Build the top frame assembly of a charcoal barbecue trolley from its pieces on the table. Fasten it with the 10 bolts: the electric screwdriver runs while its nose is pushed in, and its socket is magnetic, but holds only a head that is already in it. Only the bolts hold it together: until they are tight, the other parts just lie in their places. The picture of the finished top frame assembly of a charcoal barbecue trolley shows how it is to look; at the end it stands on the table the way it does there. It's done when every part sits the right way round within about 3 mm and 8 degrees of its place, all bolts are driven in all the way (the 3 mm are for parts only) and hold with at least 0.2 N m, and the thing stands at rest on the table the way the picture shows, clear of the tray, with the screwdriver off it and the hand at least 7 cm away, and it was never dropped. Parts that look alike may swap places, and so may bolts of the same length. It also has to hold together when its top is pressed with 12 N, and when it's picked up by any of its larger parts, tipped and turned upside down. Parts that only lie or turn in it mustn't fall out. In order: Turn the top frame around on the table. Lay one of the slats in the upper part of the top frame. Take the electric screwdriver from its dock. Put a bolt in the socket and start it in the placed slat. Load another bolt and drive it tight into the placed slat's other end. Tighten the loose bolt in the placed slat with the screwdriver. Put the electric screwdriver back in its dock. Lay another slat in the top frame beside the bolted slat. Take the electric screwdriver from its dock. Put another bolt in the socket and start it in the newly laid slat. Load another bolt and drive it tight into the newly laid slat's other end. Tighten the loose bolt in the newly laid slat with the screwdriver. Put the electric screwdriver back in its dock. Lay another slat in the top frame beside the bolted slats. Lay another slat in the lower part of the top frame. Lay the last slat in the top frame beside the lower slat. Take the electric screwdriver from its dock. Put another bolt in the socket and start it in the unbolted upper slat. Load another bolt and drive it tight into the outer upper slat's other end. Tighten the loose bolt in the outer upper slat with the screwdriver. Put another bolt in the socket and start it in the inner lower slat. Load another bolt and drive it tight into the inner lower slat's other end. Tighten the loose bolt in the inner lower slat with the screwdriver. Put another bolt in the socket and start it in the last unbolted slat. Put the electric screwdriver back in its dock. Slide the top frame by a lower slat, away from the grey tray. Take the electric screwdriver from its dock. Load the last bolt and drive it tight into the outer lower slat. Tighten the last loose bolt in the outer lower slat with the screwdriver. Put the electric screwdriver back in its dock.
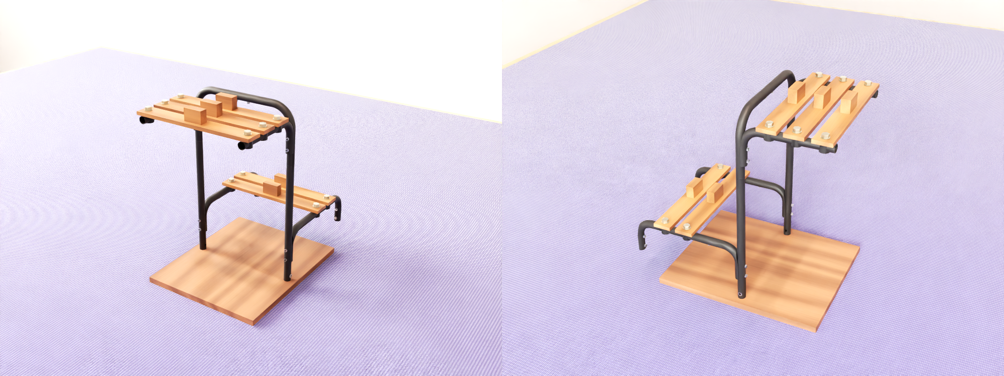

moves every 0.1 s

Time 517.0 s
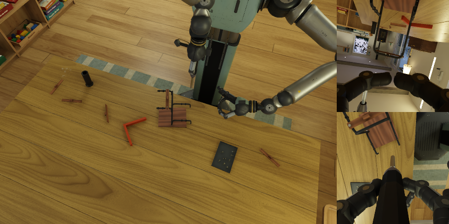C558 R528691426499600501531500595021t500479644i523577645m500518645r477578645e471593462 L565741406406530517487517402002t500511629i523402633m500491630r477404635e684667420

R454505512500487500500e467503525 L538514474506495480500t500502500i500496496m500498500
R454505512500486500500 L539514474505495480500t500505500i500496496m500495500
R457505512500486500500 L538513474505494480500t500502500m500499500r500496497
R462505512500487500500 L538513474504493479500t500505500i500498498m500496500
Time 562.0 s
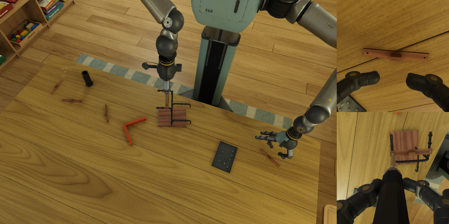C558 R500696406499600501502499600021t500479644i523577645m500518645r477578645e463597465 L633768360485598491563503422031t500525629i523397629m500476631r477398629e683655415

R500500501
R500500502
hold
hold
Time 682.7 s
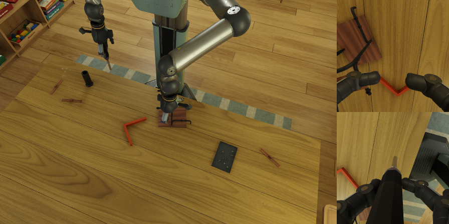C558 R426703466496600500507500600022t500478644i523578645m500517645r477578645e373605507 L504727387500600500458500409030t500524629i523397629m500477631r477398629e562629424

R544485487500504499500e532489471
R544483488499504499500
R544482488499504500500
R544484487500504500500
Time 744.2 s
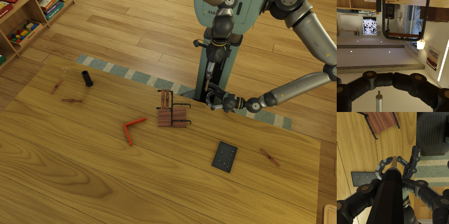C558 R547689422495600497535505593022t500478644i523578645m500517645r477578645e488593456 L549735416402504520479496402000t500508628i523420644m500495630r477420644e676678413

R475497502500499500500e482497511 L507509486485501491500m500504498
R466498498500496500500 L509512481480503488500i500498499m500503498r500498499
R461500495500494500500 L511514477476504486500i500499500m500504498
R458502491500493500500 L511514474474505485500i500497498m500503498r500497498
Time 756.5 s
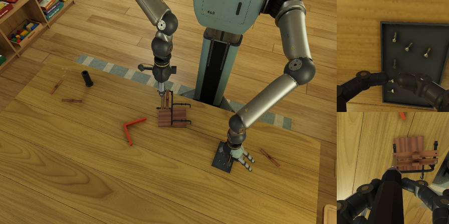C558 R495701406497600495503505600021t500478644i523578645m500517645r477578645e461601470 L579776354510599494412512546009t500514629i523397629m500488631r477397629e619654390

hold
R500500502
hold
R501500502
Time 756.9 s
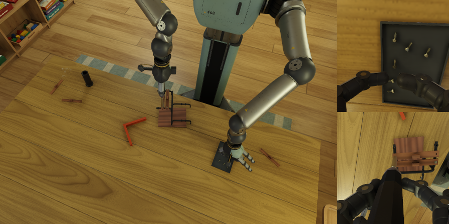C558 R495702406497600495503505600021t500478644i523578645m500517645r477578645e460601469 L579776354510599494412512546009t500514629i523397629m500488631r477397629e619654390

R501500501
hold
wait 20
R501499502
hold
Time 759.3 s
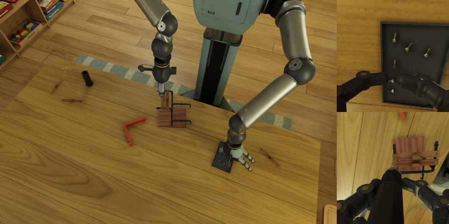C558 R495702406497600495503505600021t500478644i523578645m500517645r477578645e460602469 L579776354510599494412512546009t500514629i523397629m500488631r477397629e619654390

R500500502
R500501502
R500501502
hold
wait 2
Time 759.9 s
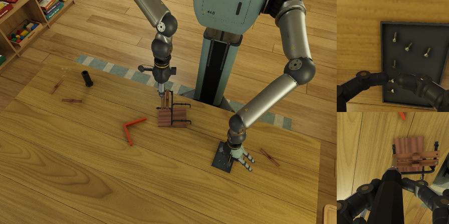C558 R495703407497600495503505600021t500478644i523578645m500517645r477578645e460602469 L579776354510599494412512546009t500514629i523397629m500488631r477397629e619654390

hold
hold
hold
hold
hold
hold
hold
hold
hold
hold
R501500501
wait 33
R500498501
R500496501
hold
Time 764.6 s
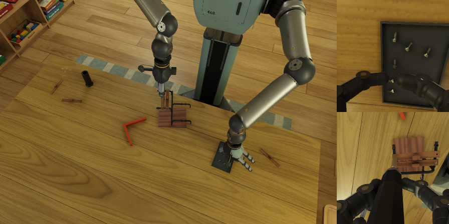C558 R495703407497600495503505600021t500478644i523578645m500517645r477578645e460602469 L579776354510599495412512546009t500514629i523397629m500488631r477397629e619654390

R501497500
R501499500
R501500501
R500500501
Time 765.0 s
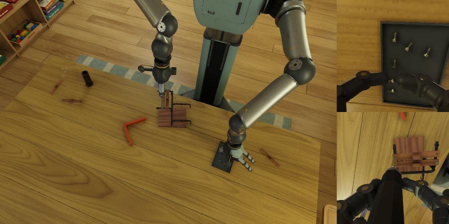C558 R495703406497600495503505600021t500478644i523578645m500517645r477578645e460602469 L579775354510599494412512546009t500514629i523397629m500488631r477397629e619654390

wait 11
R501500501
hold
hold
R500500502
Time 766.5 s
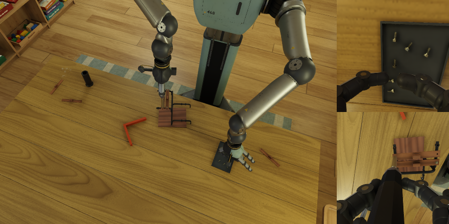C558 R495703406497600495503505600021t500478644i523578645m500517645r477578645e460602469 L579775354510599494412512546009t500514629i523397629m500488631r477397629e619654390

hold
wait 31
R500499501
R501497501
R501496502
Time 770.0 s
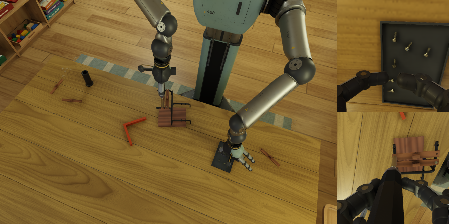C558 R495703406497600495503505600021t500478644i523578645m500517645r477578645e460602469 L579776354510599494412512546009t500514629i523397629m500488631r477397629e619654390

hold
R501499501
R501501501
R501502501
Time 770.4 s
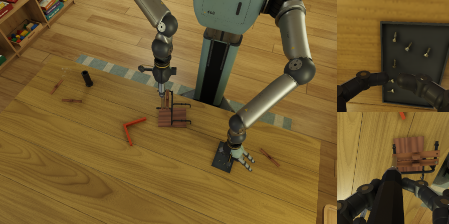C558 R495703406497600495503505600021t500478644i523578645m500517645r477578645e460602469 L579775354510599494412512546009t500514629i523397629m500488631r477397629e619654390

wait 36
R500500501
R500498501
R500496501
hold
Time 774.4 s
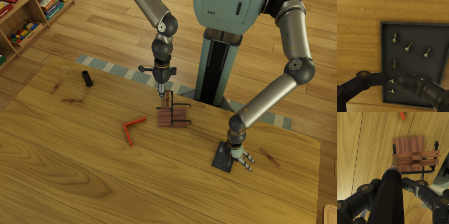C558 R495703406497600495503505600021t500478644i523578645m500517645r477578645e460602469 L579776354511599495412512546009t500514629i523397629m500488631r477397629e619654390

hold
R501500501
R501502501
hold
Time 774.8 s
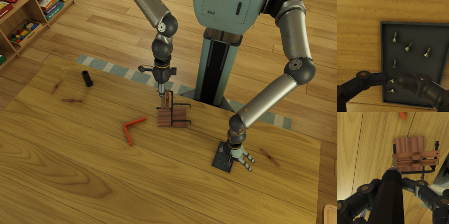C558 R495703406497600495503505600021t500478644i523578645m500517645r477578645e460602469 L579775354510599494412512546009t500514629i523397629m500488631r477397629e619654390

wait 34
R500499501
R500497501
hold
R500497502
R500498502
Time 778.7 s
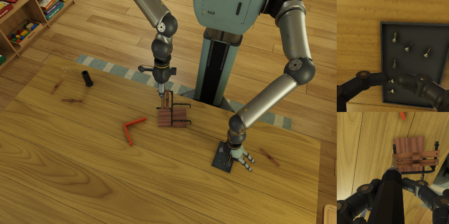C558 R495703406497600495503505600021t500478644i523578645m500517645r477578645e460602469 L579776354511599495412512546009t500514629i523397629m500488631r477397629e619654390

R501500502
R501501501
hold
hold
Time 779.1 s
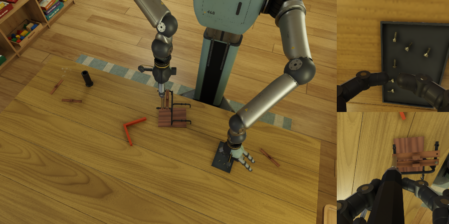C558 R495703406497600495503505600021t500478644i523578645m500517645r477578645e460602469 L579775354510599494412512546009t500514629i523397629m500488631r477397629e619654390

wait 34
R500499501
R500497501
hold
R501497501
R501499501
R501500501
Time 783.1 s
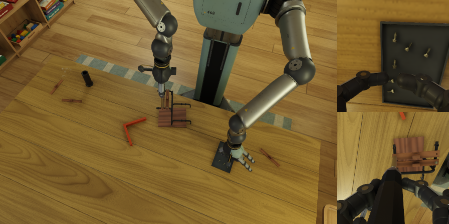C558 R495703406497600495503505600021t500478644i523578645m500517645r477578645e460602469 L579775354511599494412512546009t500514629i523397629m500488631r477397629e619654390

R501501501
hold
hold
hold
hold
hold
hold
hold
hold
hold
hold
hold
hold
hold
hold
Rt500520492
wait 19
R500498501
R500496501
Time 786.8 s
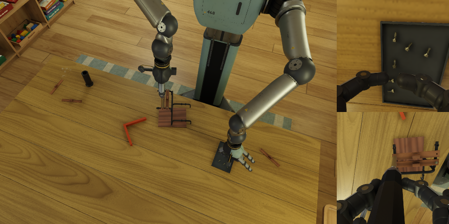C558 R495703406497600495503505600021t500478644i523578645m500517645r477578645e460603469 L579776354510599494412512546009t500514629i523397629m500488631r477397629e619654390

hold
hold
R500499501
R500500501e502499498
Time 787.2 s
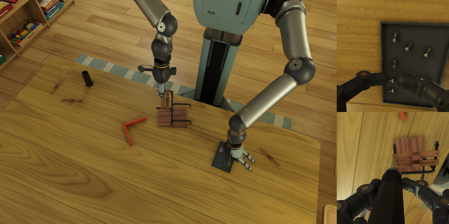C558 R495703406497600495503505600021t500478644i523578645m500517645r477578645e460602469 L579775354510599494412512546009t500514629i523397629m500488631r477397629e619654390

hold
R501499501
hold
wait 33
R500497501
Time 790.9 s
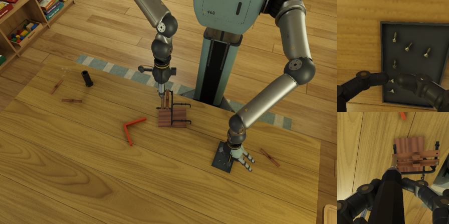C558 R495703406497600495503505600021t500478644i523578645m500517645r477578645e461602469 L579775354510599494412512546009t500514629i523397629m500488631r477397629e619654390

R500497502
hold
R501499502
R501500502
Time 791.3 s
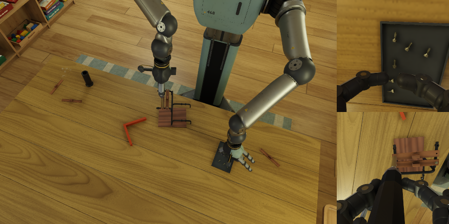C558 R495703406497600495503505600021t500478644i523578645m500517645r477578645e460602469 L579776354511599494412512546009t500514629i523397629m500488631r477397629e619654390

hold
hold
R500500501
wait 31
R500499501
R500497501
R500496501
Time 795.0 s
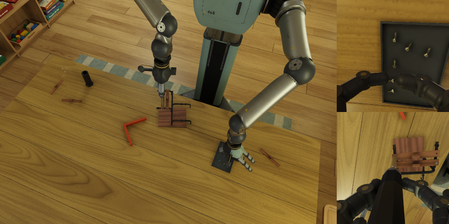C558 R495703406497600495503505600021t500478644i523578645m500517645r477578645e460602469 L579776354510599494412512546009t500514629i523397629m500488631r477397629e619654390

hold
R501498502
R501500502
R501501502
